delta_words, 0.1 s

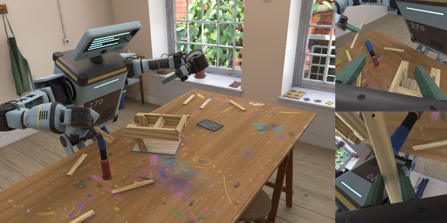R -363 573 1165, -8 60 79, -58 62 -53, 27. L -41 466 1438, -90 38 -21, -7 34 94, 90. Base. Camera 868, -2 40 92, 100 6 0

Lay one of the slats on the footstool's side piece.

R right 43 up 22 away 26 tipaway 7 cw 5 tipleft 3 close 27 L left 3 down 2 near 2 tipaway 3 ccw 3 tipleft 8 close 4
